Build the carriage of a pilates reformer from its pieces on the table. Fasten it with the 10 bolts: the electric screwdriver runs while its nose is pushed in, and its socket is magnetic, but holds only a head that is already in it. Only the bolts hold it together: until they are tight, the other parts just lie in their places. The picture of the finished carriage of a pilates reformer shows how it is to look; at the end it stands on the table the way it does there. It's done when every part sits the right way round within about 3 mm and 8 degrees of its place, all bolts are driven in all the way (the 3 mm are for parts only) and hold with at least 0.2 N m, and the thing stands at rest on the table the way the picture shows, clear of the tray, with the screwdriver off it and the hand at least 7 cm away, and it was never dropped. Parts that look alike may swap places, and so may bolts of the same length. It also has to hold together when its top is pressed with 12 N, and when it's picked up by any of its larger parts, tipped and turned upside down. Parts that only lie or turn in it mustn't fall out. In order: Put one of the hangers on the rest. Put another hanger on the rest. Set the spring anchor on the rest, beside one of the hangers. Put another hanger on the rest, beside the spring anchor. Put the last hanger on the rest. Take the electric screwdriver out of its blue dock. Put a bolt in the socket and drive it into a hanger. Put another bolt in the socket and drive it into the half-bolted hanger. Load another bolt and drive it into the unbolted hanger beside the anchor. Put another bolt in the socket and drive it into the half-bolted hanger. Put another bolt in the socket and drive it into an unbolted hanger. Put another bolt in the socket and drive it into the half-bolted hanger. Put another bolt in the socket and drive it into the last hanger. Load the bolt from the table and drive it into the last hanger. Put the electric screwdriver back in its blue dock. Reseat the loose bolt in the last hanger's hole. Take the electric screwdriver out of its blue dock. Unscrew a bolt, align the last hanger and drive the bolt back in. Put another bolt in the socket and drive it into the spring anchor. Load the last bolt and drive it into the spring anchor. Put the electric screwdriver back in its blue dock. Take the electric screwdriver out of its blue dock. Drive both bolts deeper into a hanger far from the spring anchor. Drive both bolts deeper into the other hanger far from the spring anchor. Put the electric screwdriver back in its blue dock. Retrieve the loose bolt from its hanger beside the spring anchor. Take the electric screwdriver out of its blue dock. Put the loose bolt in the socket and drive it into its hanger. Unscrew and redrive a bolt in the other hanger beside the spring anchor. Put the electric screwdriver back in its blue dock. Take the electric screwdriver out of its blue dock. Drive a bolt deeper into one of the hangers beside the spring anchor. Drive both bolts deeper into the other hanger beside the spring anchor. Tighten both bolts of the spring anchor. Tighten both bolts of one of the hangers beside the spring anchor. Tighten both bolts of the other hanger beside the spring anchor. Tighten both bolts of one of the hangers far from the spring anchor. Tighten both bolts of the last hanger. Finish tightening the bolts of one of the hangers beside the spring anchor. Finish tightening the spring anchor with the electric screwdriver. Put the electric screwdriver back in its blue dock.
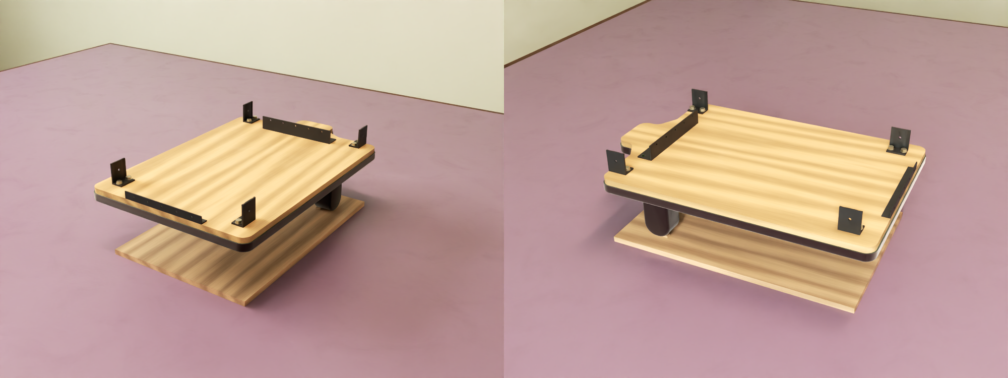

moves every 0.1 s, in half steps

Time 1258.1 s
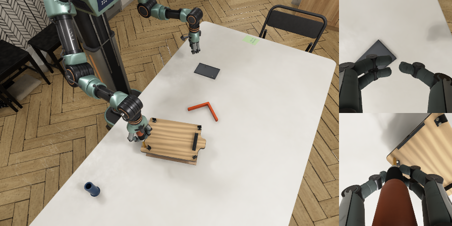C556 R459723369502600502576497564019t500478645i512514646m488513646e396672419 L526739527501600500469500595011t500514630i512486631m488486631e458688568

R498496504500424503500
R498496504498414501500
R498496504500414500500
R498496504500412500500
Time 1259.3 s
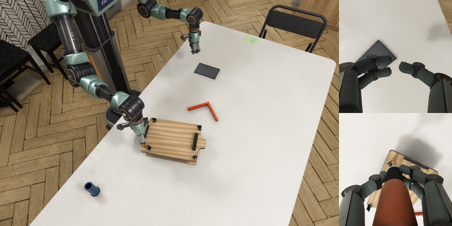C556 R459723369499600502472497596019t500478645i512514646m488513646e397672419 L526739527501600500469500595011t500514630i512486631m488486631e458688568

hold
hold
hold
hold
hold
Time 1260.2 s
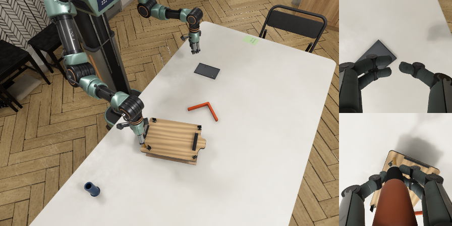C556 R458723369499600503477497597019t500478645i512514646m488513646e397672419 L526739527501600500469500595011t500514630i512486631m488486631e458688568

R500492503498498501500
R500492503498506501500
hold
R497490502500498500500
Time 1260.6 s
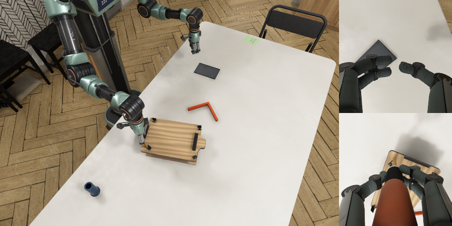C556 R459723369499600502479498598019t500478645i512514646m488513646e397672419 L526739527501600500469500595011t500514630i512486631m488486631e458688568

R497490502
R497490502500500500500
hold
hold
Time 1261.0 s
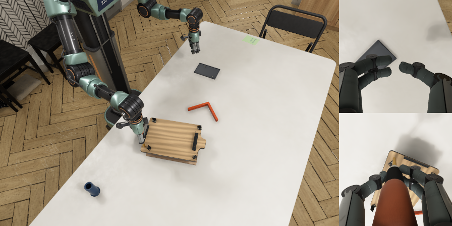C556 R458722369499600502478497598019t500478645i512514646m488513646e397671419 L526739527501600500469500595011t500514630i512486631m488486631e458688568

R500496503500498500500
hold
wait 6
R500494503
R500492503
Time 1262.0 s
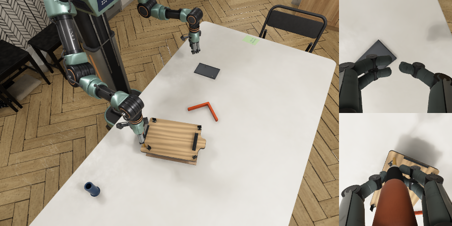C556 R458722369499600503477497597019t500478645i512514646m488513646e397671419 L526739527501600500469500595011t500514630i512486631m488486631e458688568

R500490503
hold
hold
hold
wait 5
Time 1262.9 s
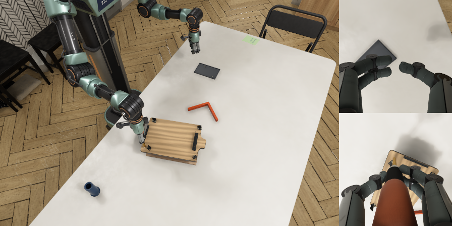C556 R458721369499600503477497597019t500478645i512514646m488513646e397671418 L526739527501600500469500595011t500514630i512486631m488486631e458688568

R498494501500510500500
R498494501500546500500
R498492501500584500500
R500492503498600501500
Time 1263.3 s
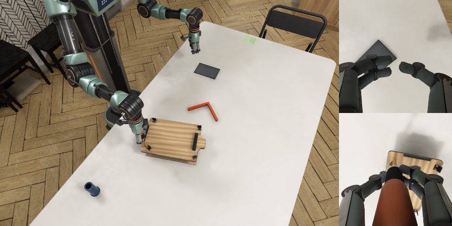C556 R458721369499600503506497600019t500478645i512514646m488513646e397671418 L526739527501600500469500595011t500514630i512486631m488486631e458688568

R500490503498606501500
R500490503500608500500
R498492501500606500500
R498492501500604500500
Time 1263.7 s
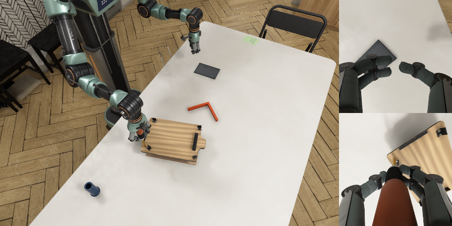C556 R459720369501600502572498569019t500478645i512514646m488513646e396671418 L526739527501600500469500595011t500514630i512486631m488486631e458688568

R498492501500606500500
R500490503500604500500
R500490503500604500500
R498492504500606500500
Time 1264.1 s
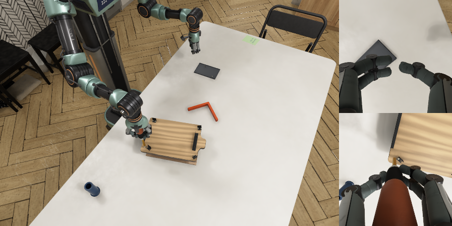C556 R459719369502600501600498501019t500478645i512514646m488513646e396671418 L526739527501600500469500595011t500514630i512486631m488486631e458688568

R497494502500604500500
R498492501500606500500
R498490501498608501500
R500490503498606501500
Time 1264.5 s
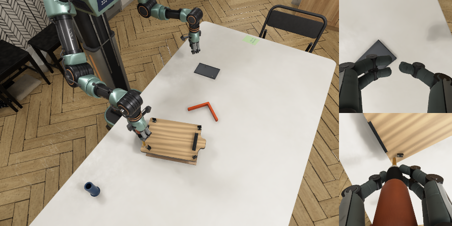C556 R459718369501600499574498433019t500478645i512514646m488513646e396671418 L526739527501600500469500595011t500514630i512486631m488486631e458688568

R498492504500606500500
R498490504499608498500
R497490502499606498500
R497492502500604500500
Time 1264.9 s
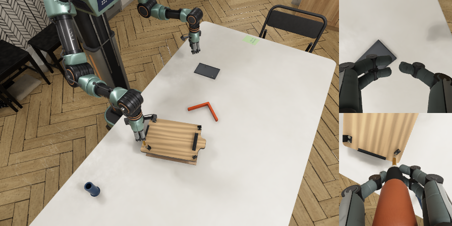C556 R459717369501600498509498400019t500478645i512514646m488513646e396671418 L526739527501600500469500595011t500514630i512486631m488486631e458688568

R497492502500606500500
R498494504500606500500
R500494503500606500500
R498496504500606500500
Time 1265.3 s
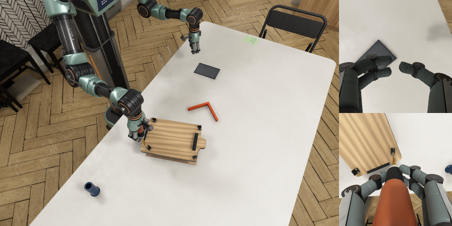C556 R458717369499600498439498421019t500478645i512514646m488513646e397671418 L526739527501600500469500595011t500514630i512486631m488486631e458688568

R498496504500606500500
R499496506500606500500
R501496504500606500500
R501496504500608500500
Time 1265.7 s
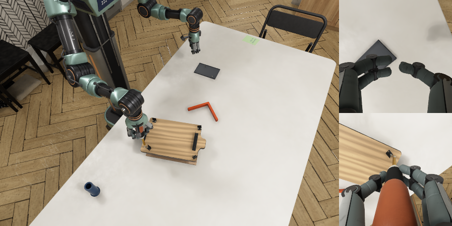C556 R458717369498600500401498484019t500478645i512514646m488513646e397671418 L526739527501600500469500595011t500514630i512486631m488486631e458688568

R500496503500596500500
R498494501498562501500
hold
R498496504500504500500
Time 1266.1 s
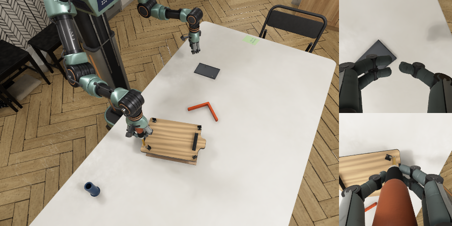C556 R458717369497600500404497529019t500478645i512514646m488513646e398671418 L526739527501600500469500595011t500514630i512486631m488486631e458688568

R498496504
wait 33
Rm500474487
hold
hold
hold
hold
hold
hold
hold
hold
hold
hold
hold
hold
hold
R500498503
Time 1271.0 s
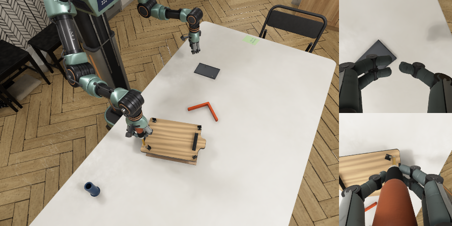C556 R458717370497600501404497529019t500478645i512514646m488513646e397671418 L526739527501600500469500595011t500514630i512486631m488486631e458688568

R498502501
R498506501
R498512501
R500514503
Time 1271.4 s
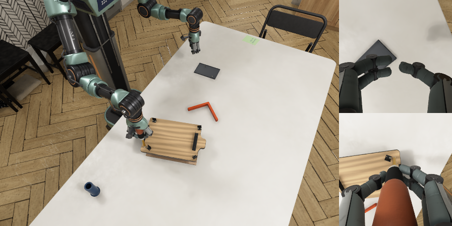C556 R458720369497600501404497529019t500478645i512514646m488513646e398671418 L526739527501600500469500595011t500514630i512486631m488486631e458688568

R500510503
R500504503
hold
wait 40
R498498501
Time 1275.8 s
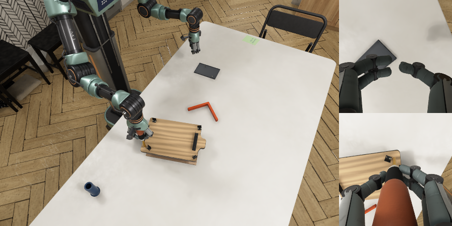C556 R458721369497600501404497529019t500478645i512514646m488513646e398671419 L526739527501600500469500595011t500514630i512486631m488486631e458688568

hold
R500500503
R500502503
R498502504
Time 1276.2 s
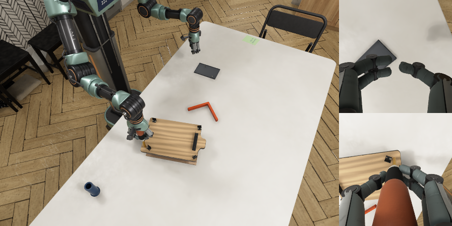C556 R458722369497600501404497529019t500478645i512514646m488513646e398671419 L526739527501600500469500595011t500514630i512486631m488486631e458688568

R498500504
hold
hold
R498496501
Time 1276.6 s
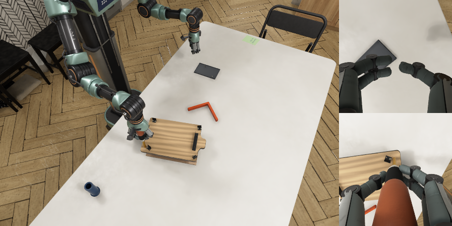C556 R458723369497600501404497529019t500478645i512514646m488513646e398672419 L526739527501600500469500595011t500514630i512486631m488486631e458688568

hold
hold
hold
hold
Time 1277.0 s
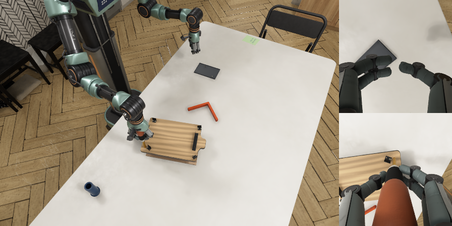C556 R458723369497600501404497529019t500478645i512514646m488513646e398672419 L526739527501600500469500595011t500514630i512486631m488486631e458688568

hold
hold
R500494503500486500500
R498494501500448500500
R498496501500416500500
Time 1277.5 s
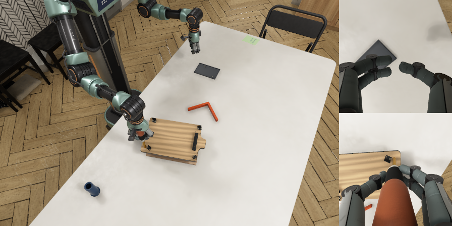C556 R458723369497600501401497515019t500478645i512514646m488513646e398672419 L526739527501600500469500595011t500514630i512486631m488486631e458688568

R498496501500402500500
R500496503500402500500
R500496503499398498500
R500496503499400498500
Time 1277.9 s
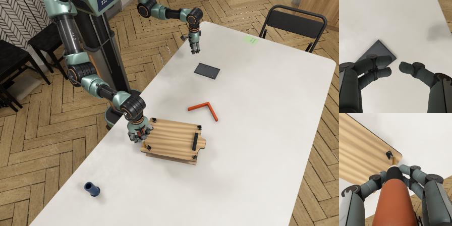C556 R458723369497600499415497447019t500478645i512514646m488513646e398672419 L526739527501600500469500595011t500514630i512486631m488486631e458688568

R498496501499398498500
R500496503500414500500
R500496503500448500500
hold
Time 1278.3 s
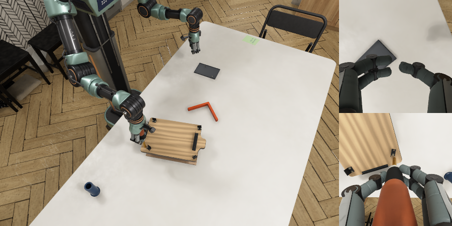C556 R458723369499600498457497410019t500478645i512514646m488513646e398672420 L526739527501600500469500595011t500514630i512486631m488486631e458688568

hold
hold
hold
R500496503499476498500
R500496503499436498500
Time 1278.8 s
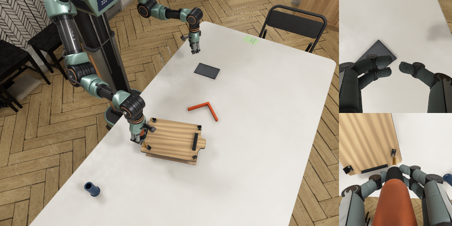C556 R459723369499600498463497407019t500478645i512514646m488513646e397672420 L526739527501600500469500595011t500514630i512486631m488486631e458688568

R500498503500410500500
R498498501500400500500
R500498503500400500500
R500496503500398500500
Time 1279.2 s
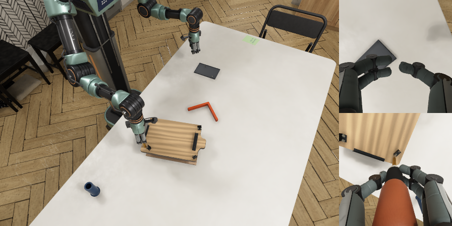C556 R459723369501600497528497404019t500478645i512514646m488513646e397672420 L526739527501600500469500595011t500514630i512486631m488486631e458688568

R500496503500398500500
R500496503502398499500
R500496503502422499500
R500496503500462500500
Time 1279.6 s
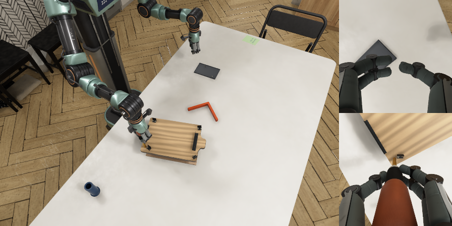C556 R459723369502600499582498442019t500478645i512514646m488513646e396672419 L526739527501600500469500595011t500514630i512486631m488486631e458688568

hold
hold
hold
R500498503500498500500
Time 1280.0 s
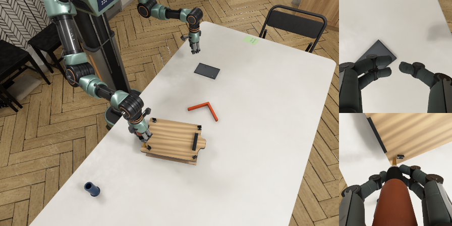C556 R459723369502600499584498445019t500478645i512514646m488513646e396672420 L526739527501600500469500595011t500514630i512486631m488486631e458688568

R500498503502468499500
R498498504502430499500
R500498503500404500500
R500498503500400500500
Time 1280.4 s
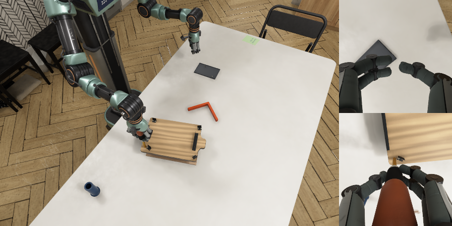C556 R459723369502600500599498483019t500478645i512514646m488513646e396672419 L526739527501600500469500595011t500514630i512486631m488486631e458688568

R500498503500400500500
R500498503500398500500
R498498504500398500500
R498498504500400500500
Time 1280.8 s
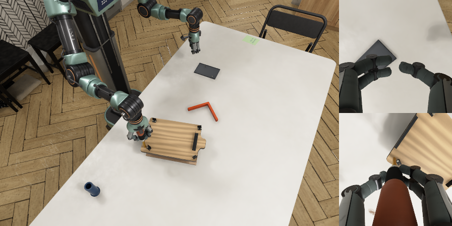C556 R459723369502600501585498552019t500478645i512514646m488513646e396672419 L526739527501600500469500595011t500514630i512486631m488486631e458688568

R497498502500430500500
hold
hold
R498498501500500500500
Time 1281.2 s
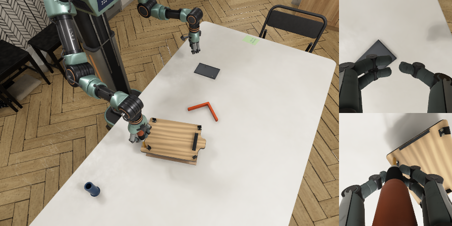C556 R459723369501600502565498576019t500478645i512514646m488513646e396672419 L526739527501600500469500595011t500514630i512486631m488486631e458688568

hold
hold
R500498503500494500500
R498498501500470500500
R497496502500444500500
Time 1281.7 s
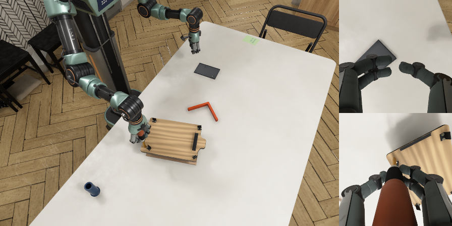C556 R459723369501600502555497584019t500478645i512514646m488513646e396672419 L526739527501600500469500595011t500514630i512486631m488486631e458688568

R497496502500432500500
R497496502500430500500
R498496504500432500500
R498496504500430500500
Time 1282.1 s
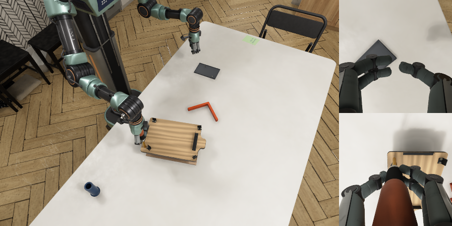C556 R459723369500600503509497600019t500478645i512514646m488513646e397671419 L526739527501600500469500595011t500514630i512486631m488486631e458688568

R498496504500428500500
R500496503500434500500
R500496503500460500500
R500496503500486500500
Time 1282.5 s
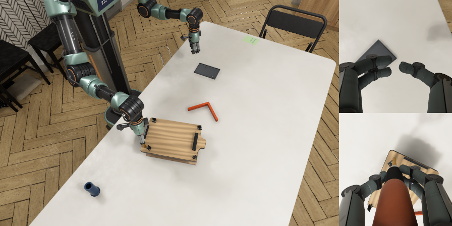C556 R458723369499600503472497596019t500478645i512514646m488513646e397671419 L526739527501600500469500595011t500514630i512486631m488486631e458688568

hold
hold
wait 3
R498494504500504500500
R498494504500510500500
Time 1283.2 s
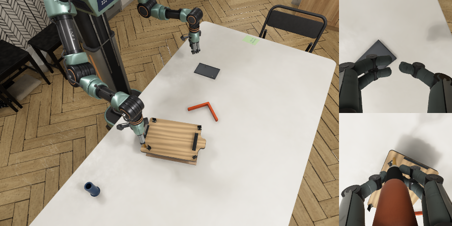C556 R459723369499600503474497596019t500478645i512514646m488513646e397671419 L526739527501600500469500595011t500514630i512486631m488486631e458688568

R498494501500512500500
R498494501500502500500
R498494501500496500500
R498494501500502500500
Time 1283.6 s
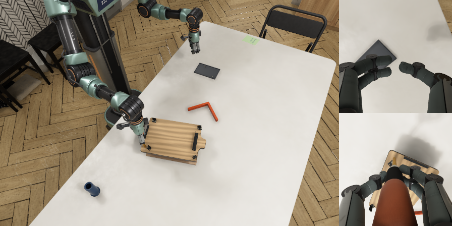C556 R458723369499600503476497597019t500478645i512514646m488513646e397671419 L526739527501600500469500595011t500514630i512486631m488486631e458688568

R498494501500508500500
R500494503498502501500
R500494503498496501500
R500494503500498500500
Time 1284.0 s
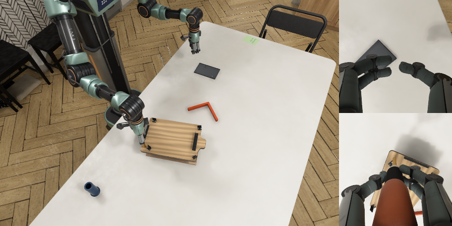C556 R459723369498600503477497597019t500478645i512514646m488513646e398671419 L526739527501600500469500595011t500514630i512486631m488486631e458688568

R500492503500502500500
hold
R500494503499498498500
hold
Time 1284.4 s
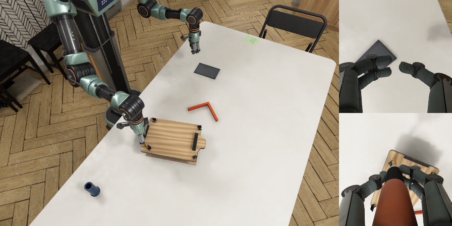C556 R459722369499600503477497597019t500478645i512514646m488513646e398671418 L526739527501600500469500595011t500514630i512486631m488486631e458688568

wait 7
R500494503
R500492503
R500490503
hold
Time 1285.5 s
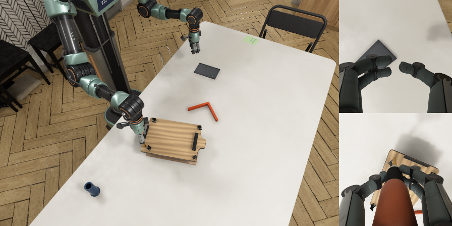C556 R459722369499600503477497597019t500478645i512514646m488513646e397671418 L526739527501600500469500595011t500514630i512486631m488486631e458688568

hold
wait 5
R498494504500504500500
R498494501500534500500
R498492501500574500500
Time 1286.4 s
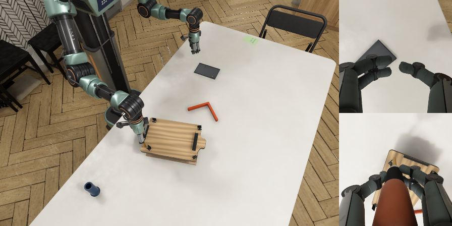C556 R459721369499600503486497599019t500478645i512514646m488513646e397671418 L526739527501600500469500595011t500514630i512486631m488486631e458688568

R498492501500598500500
R498492504500604500500
R498492504500606500500
R500490503500606500500
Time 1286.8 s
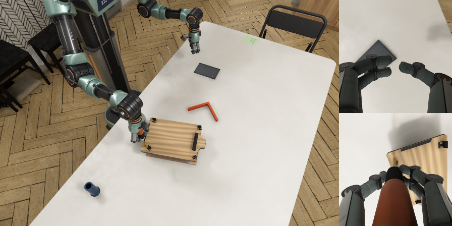C556 R459721369501600503554497584019t500478645i512514646m488513646e396671418 L526739527501600500469500595011t500514630i512486631m488486631e458688568

R498490501500606500500
R498492501500606500500
R498494501500606500500
R498492501500604500500
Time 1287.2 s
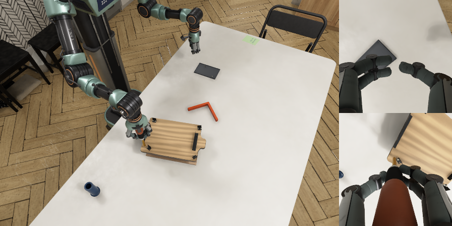C556 R459720369502600501597497525019t500478645i512514646m488513646e395671418 L526739527501600500469500595011t500514630i512486631m488486631e458688568

R500490503500606500500
R500490503500608500500
R498492504500604500500
R498492504500606500500
